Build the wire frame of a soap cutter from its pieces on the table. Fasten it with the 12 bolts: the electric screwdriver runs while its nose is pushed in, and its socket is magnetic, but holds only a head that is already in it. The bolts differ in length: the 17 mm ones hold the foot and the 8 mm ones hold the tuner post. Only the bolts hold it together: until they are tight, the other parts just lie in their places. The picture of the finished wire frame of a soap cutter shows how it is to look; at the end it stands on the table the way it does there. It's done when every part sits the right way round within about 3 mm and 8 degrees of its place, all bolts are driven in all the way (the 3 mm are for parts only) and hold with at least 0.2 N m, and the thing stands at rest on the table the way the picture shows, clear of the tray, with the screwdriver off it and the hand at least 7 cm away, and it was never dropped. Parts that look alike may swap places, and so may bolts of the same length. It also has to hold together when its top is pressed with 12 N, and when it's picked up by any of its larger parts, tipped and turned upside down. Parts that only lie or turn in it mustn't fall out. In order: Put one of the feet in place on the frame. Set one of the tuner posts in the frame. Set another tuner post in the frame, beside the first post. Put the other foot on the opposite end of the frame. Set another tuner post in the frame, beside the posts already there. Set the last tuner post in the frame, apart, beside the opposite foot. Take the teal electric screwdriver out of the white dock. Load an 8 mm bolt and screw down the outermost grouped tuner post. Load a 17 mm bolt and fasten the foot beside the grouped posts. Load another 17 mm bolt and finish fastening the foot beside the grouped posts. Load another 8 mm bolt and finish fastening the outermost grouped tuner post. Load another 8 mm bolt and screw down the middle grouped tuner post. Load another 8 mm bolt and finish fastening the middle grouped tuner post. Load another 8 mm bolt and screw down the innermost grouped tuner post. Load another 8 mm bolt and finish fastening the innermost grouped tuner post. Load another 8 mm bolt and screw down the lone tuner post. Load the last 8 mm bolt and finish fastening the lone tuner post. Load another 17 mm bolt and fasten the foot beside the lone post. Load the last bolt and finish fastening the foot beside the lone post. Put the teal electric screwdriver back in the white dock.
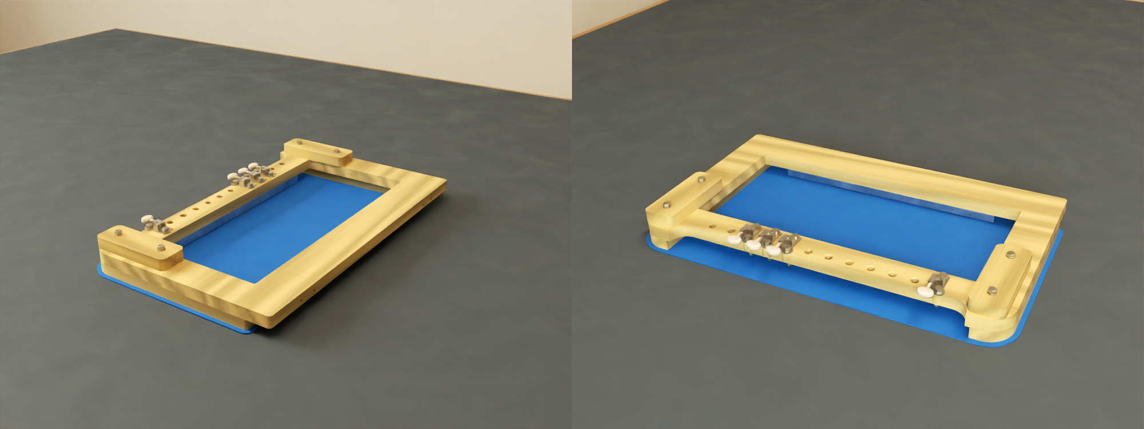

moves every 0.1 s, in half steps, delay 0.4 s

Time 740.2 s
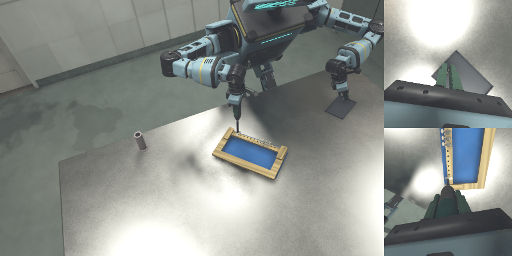C549 R523760492501600499464500407036e453709526 L668798538543590491479500402008e704737591

L500512502498484500500
L500510502498488500500
L500510502500492502500
L502510500
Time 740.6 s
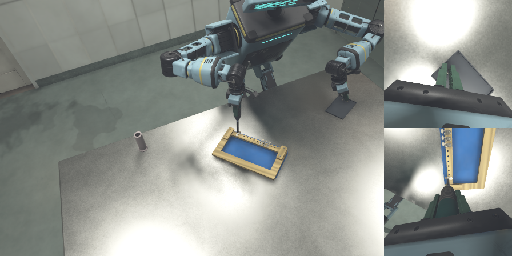C549 R523760492501600499464500407036e453709526 L668799538543590495487500401008e703739590

hold
hold
L502510502502500500492
hold
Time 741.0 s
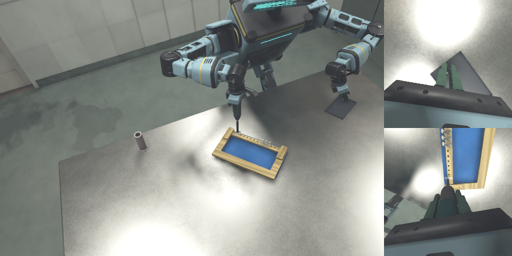C549 R522760492501600499464500407036e453708526 L668800538543590497496499400008e702740589

hold
hold
hold
hold
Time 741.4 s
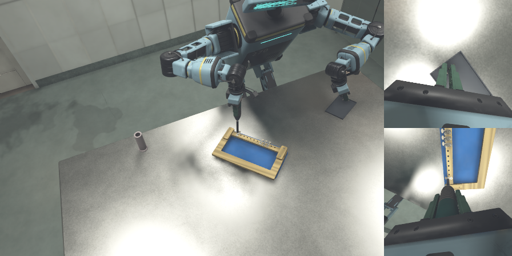C549 R522760492501600499464500407036e453709526 L668800538544590498496500400002e702740589

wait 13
L502506502
L502500500
L500484500500500502500
L494466497499500504500
L474456489500500512500e499478490
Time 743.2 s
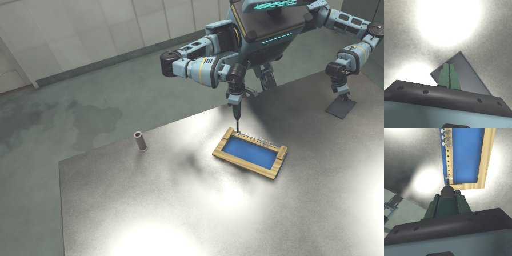C549 R522760492501600499464500407036e453709526 L668800538544590498496500400002e702740589

L453458480501500522500
L427468467500500534500
L408482459502500544500
L397488455500500550500e478512469
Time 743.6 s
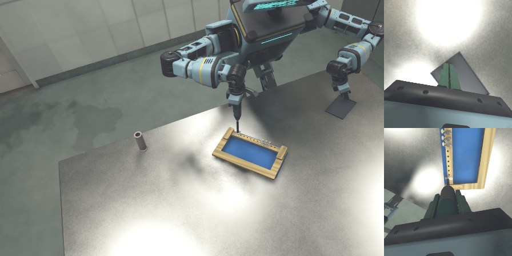C549 R523760492501600499464500407036e453709526 L668796538542591498496500400002e703739589

L395490451501500554500
L391488450501500554500
L387488450501498554500
L387486450499498555500e466530470
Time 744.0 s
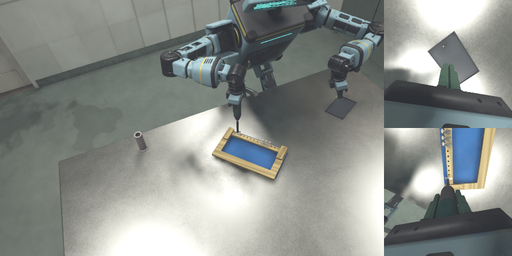C549 R523760492501600499464500407036e453708526 L653790532520598499496499400002e700737583

L389484454499500555500
L391480454501500554500
L391480452501498554500
L391478452501498554500
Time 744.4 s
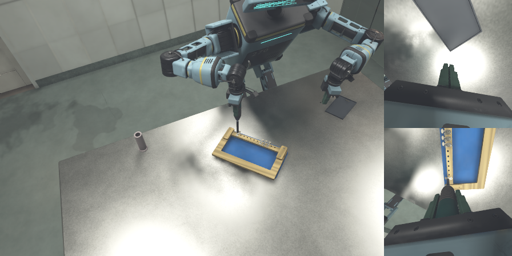C549 R523760492501600499464500407036e453708526 L627786520476597500497499400002e691744575

L391478454501500554500
L396484457500500546500e438542472
L402492462501498538500
L414498473501498526500
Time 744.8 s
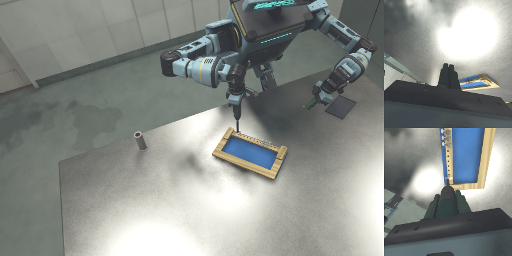C549 R523760492501600499464500407036e453708526 L606783511444583501498499400002e684751570

L429502483500498514500
L451504494499500506500
L470504500
L486502502
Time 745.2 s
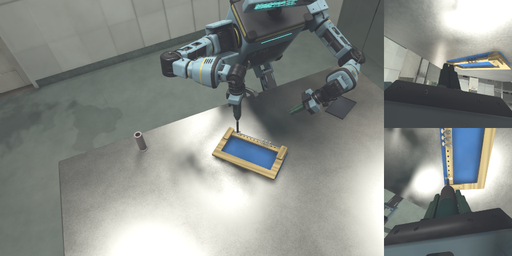C549 R523760492501600499464500407036e453709526 L584779502420559502498500400002e671760564

L496502501
hold
hold
hold
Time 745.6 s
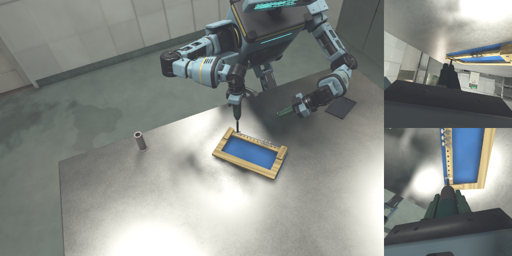C549 R523760492501600499464500407036e453708526 L572779500416554502498500400002e662762561

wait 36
L500498500
L500494500
L498490500
L498482502
L500472502
L504466501
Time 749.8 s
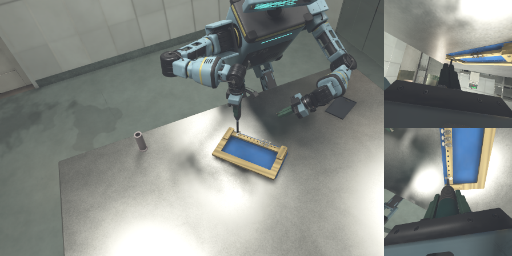C549 R523760492501600499464500407036e453708526 L572779499416554501498500400002e662762561

L508466503
L521474507500500498500
L536486512499500496500e532482510
L561500518501500492500
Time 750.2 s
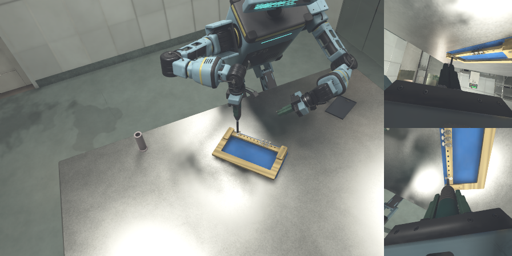C549 R523760492501600499464500407036e453708526 L572776500416554501498500400002e663761560

L580512524501500490500
L590522529501500490500
L592524528501502490500
L596524528500502488500
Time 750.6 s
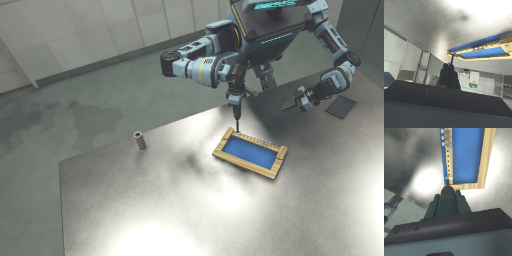C549 R523760492501600499464500407036e453708526 L578770501417556501499500400002e670757562

L601526529500500486500
L598526528500500488500
L596524526500500488500
L596524526500500488500e544484547
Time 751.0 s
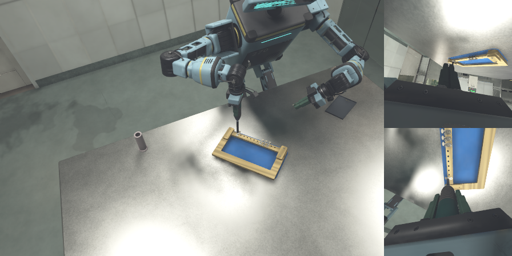C549 R523760492501600499464500407036e453708526 L597775507422562501498500400002e682757571

L598526528500500488500
L599528530500502488500
L594528528500500488500
L586528525501500490500
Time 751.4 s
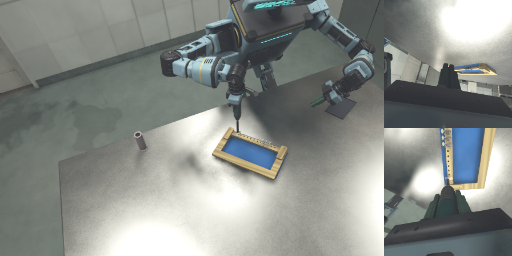C549 R523760492501600499464500407036e453708526 L618780513428569501499500400002e692755582

L575528523501500490500
L552532515
L531536508499500496500
L515538504
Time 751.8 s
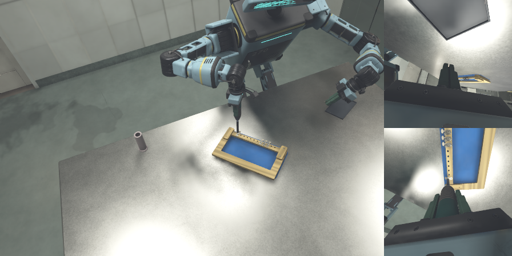C549 R523760492501600499464500407036e453708526 L639786519434575501499500400002e699753593

L504538501
L500532500
L500524500
L500516500
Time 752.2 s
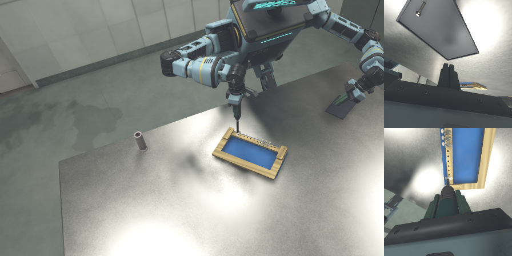C549 R523760492501600499464500407036e453708526 L649793522437578501499500400002e701754597

L500510500
hold
hold
hold
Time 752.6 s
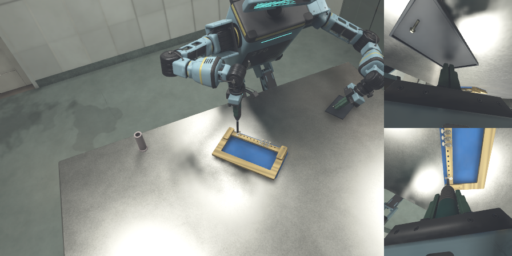C549 R523760492501600499464500407036e453708526 L649799522437578501499500400002e700756597

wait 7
L500500502500500500514
L500500502500500500508
L500500500
hold
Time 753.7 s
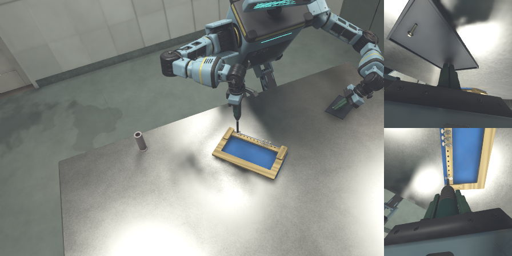C549 R523760492501600499464500407036e453708526 L649800522437578501499500400002e700756597

hold
L500498500
hold
L498494500
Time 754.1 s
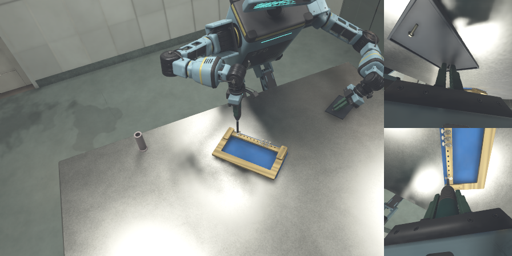C549 R523760492501600499464500407036e453708526 L649800522437578501499500400010e700756597

L500492500
L502488500500502498500
L504486501497506494500e507484495
L508480501490516485500
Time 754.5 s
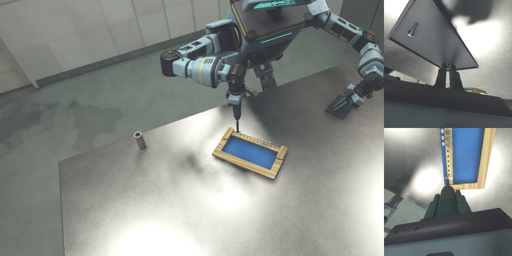C549 R523760492501600499464500407036e453708526 L649799522437578501499500400010e700756597

L516474498483526476500
L526466497475542465500
L534464496474554455500
L536460495476560453500
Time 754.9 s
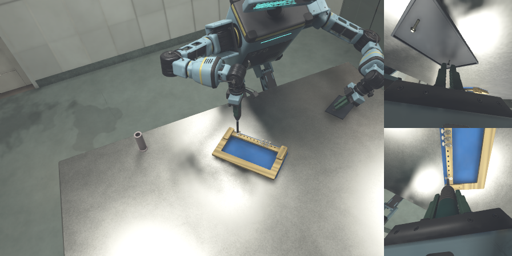C549 R523760492501600499464500407036e453708526 L650797522440580502495499400010e701755596

L536462497480560454500
L534464500486556455500
L530468498491548463500
L520476497497534474500
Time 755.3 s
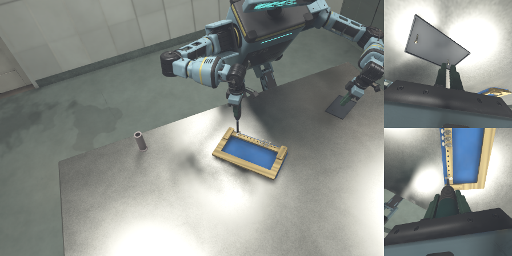C549 R523760492501600499464500407036e453708526 L656790521465594502461487409010e702748593

L512486498498520484500
L504496499499510492500
L502500502
hold
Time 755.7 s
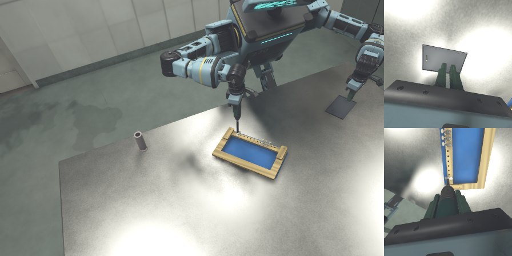C549 R523760492501600499464500407036e453708526 L663782521496600501425497434010e701740587

hold
hold
hold
hold
hold
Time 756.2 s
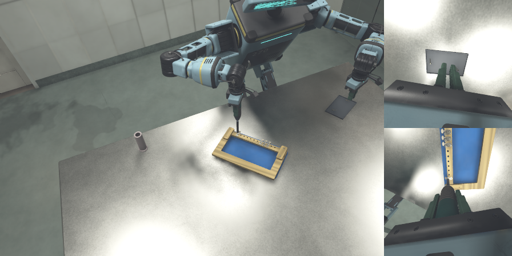C549 R523760492501600499464500407036e453708526 L663781521499600500422500437010e701739587

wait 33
L498500500500496498500
L494504501500488498500
L486510502499472496500e495500493
L476518503499452494500
L466524504497436492500
L458530505497424490500
L460532503497422490500
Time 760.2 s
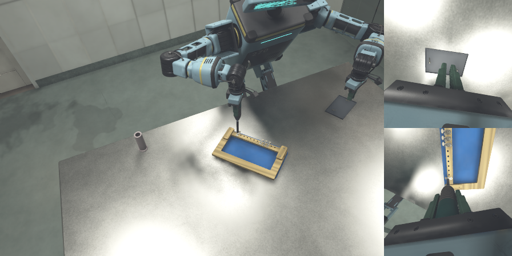C549 R523760492501600499464500407036e453708526 L662783521501600500429501429010e701740586

L464534503495430491500e479522478
L472536504495444493500
L482538502495462495500
L490536501498478498500
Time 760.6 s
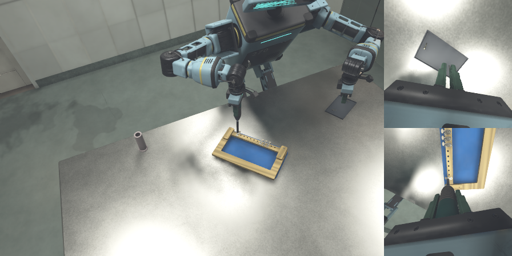C549 R523760492501600499464500407036e453708526 L655787522507600500468502405010e698743583

L496526501
L500516500
hold
hold
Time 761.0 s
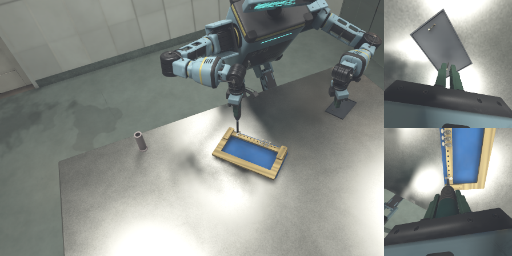C549 R523760492501600499464500407036e453708526 L650796522512599501505500400010e694749580

hold
hold
hold
hold
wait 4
